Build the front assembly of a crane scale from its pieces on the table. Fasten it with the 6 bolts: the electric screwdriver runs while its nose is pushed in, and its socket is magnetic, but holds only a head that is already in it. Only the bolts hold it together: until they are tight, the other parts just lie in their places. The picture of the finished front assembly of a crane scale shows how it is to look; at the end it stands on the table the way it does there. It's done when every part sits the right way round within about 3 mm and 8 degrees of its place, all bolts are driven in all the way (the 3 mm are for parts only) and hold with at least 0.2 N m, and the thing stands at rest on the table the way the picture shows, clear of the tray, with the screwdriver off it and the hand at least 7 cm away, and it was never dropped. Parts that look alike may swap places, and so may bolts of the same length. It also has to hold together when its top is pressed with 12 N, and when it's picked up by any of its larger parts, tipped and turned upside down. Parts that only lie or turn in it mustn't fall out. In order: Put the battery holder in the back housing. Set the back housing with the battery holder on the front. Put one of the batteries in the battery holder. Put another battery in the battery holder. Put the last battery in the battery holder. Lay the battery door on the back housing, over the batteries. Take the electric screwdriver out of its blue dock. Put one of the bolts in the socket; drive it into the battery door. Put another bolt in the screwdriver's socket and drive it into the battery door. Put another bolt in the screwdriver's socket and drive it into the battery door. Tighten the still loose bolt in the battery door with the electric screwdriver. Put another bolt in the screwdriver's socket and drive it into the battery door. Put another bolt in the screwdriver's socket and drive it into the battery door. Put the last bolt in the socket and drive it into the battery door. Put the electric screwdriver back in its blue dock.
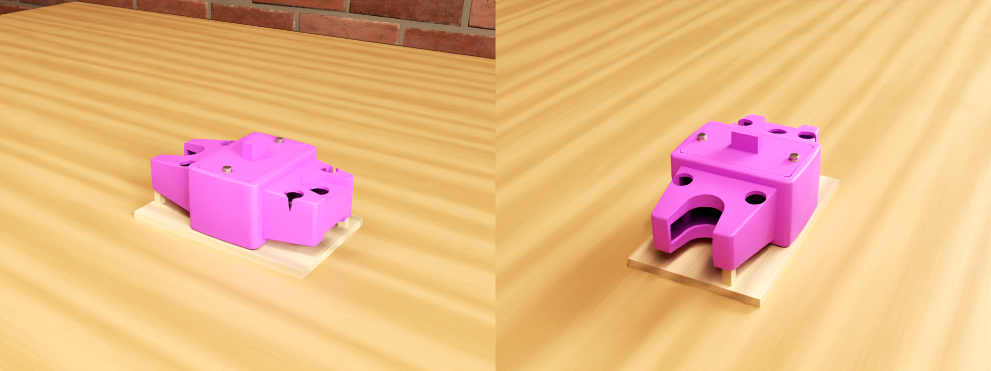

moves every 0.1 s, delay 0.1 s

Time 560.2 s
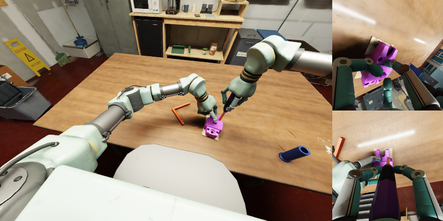C551 R572598337499600502556502417030t500477646i520511646m480511646e618534283 L563624340559580487566461564009t500500646i517491608m484491608e460583330

Rt500503499 L499502500
hold
L499499499
Ri497499500m503499499
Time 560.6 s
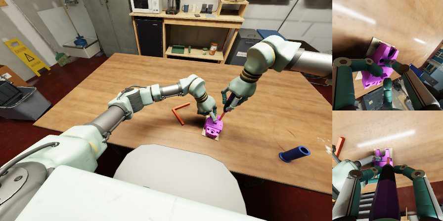C551 R572598337499600502556502417029t500478646i520511646m480511647e618534283 L563625340559579487566461564009t500500646i517491608m484491608e460584330

hold
hold
Rt500501500i498499499
hold
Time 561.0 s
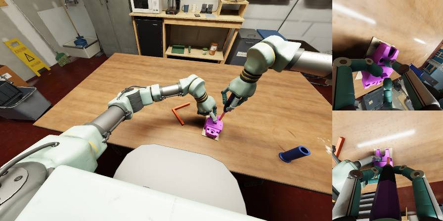C551 R572598337499600502556502417028t500478646i519512647m481511646e618534283 L563625340559579487566461564009t500500646i517491608m484491608e460584330

hold
hold
hold
hold
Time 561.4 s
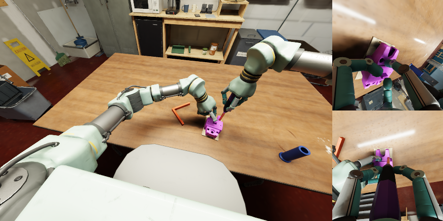C551 R572598337499600502556502417027t500479646i518511646m482511646e618534283 L563625340559579487566461564009t500500646i517491608m484491608e460584330

hold
hold
hold
hold
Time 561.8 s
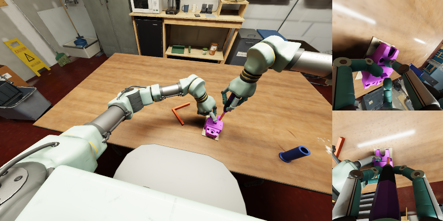C551 R572598337499600501556502417027t500479646i518511646m482511646e618534283 L563625340559579487566461564009t500500646i517491608m484491608e460584330

hold
hold
hold
hold
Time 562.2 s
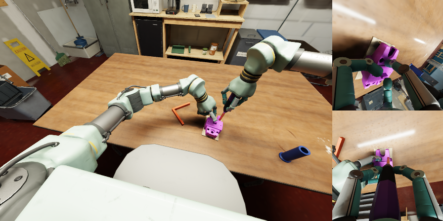C551 R572598337499600502556502417026t500479646i518511646m482511646e618534283 L563625340559579487566461564009t500500646i517491608m484491608e460584330

hold
hold
hold
hold
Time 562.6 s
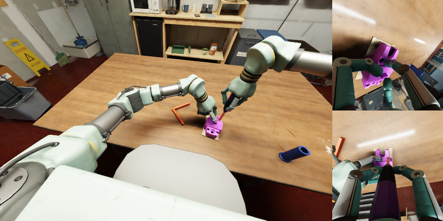C551 R572598337499600501556502417027t500478646i519511646m482511646e618534283 L563625340559579487566461564009t500500646i517491608m484491608e460584330

hold
hold
hold
hold
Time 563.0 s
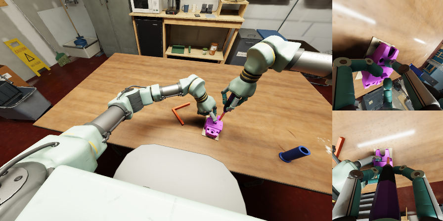C551 R572598337499600501556502417027t500479646i518511646m482511646e618534283 L563625340559579487566461564009t500500646i517491608m484491608e460584330

hold
hold
hold
hold
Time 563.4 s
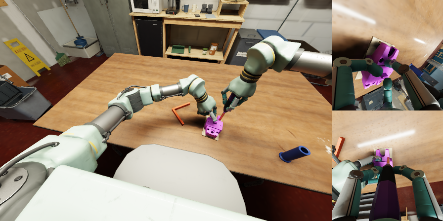C551 R572598337499600502556502417028t500478646i519511646m481511646e618534283 L563625340559579487566461564009t500500646i517491608m484491608e460584330

hold
hold
hold
hold
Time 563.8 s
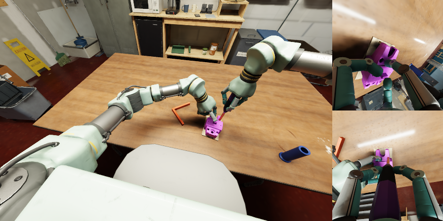C551 R572598337499600501556502417028t500478646i519511646m481511646e618534283 L563625340559579487566461564009t500500646i517491608m484491608e460584330

hold
hold
hold
hold
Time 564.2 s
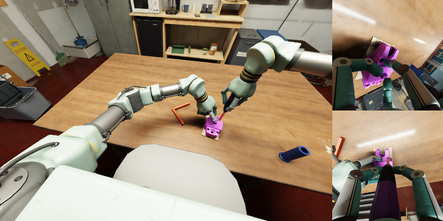C551 R572598337499600501556502417026t500479646i518511646m482511646e618534283 L563625340559579487566461564009t500500646i517491608m484491608e460584330

hold
hold
hold
hold
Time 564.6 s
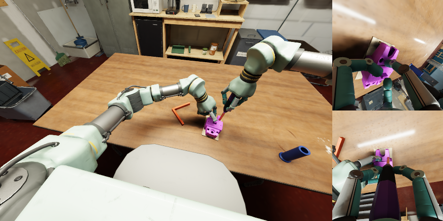C551 R572598337499600502556502417026t500479646i518511646m482511646e618534283 L563625340559579487566461564009t500500646i517491608m484491608e460584330

hold
hold
hold
hold
